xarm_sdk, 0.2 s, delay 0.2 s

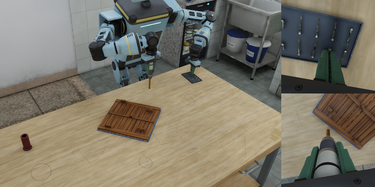R 450 -211 287, 0 0 -100, 2 -100 0, 31. L 284 327 26, 0 -1 -100, -99 15 0, 2. Base. Camera 1628 -1096 1143, -67 47 -57, 56 83 3
right.set_servo_cartesian([449.7, -211.0, 286.8, -179.8, 0.0, 1.0])
right.set_gripper_position(241)
left.set_servo_cartesian([283.8, 327.0, 25.8, -179.9, -0.4, -98.4])
left.set_gripper_position(14)
base.move(0.0, 0.0, 0.0)

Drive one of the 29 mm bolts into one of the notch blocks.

right.set_servo_cartesian([448.3, -187.2, 290.6, -179.8, 0.0, 1.1])
right.set_gripper_position(11)
left.set_servo_cartesian([310.9, 267.9, 61.0, -177.6, -15.2, -96.6])
left.set_gripper_position(0)
base.move(0.0, -0.1, 0.0)
